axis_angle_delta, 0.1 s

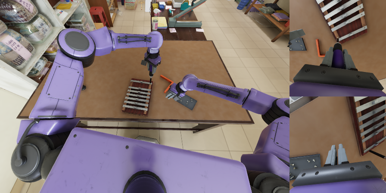R 483 -92 75, 2 38 -93, 19 91 37, 10. L 595 55 196, 2 -1 -100, 58 81 1, 31. Base. Camera 114 12 699, 47 9 -88, 19 -98 0

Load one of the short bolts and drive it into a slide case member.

right position: 1.3 -6.4 -0.5; rotation: -0.35 -0.45 0.82 20.9; gripper: 1.1
left position: 0.0 0.0 0.1; gripper: 2.1
base: 0.0 0.0 0.0
